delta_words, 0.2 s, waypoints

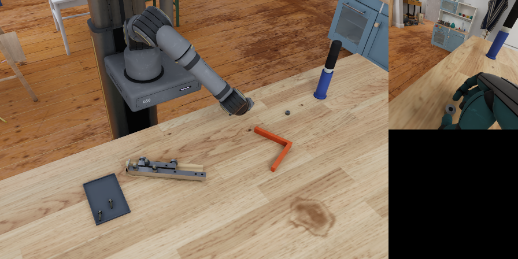R 167 839 958, -23 88 41, 87 0 49, 16, tips 14 20 91, 14 59 92, 5 37 62. Base. Camera 846, 1 70 72, 100 -1 0

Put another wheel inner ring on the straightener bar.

R left 1 down 2 away 4 tipaway 12 tipleft 7 open 1t500501500i500500500m500500500
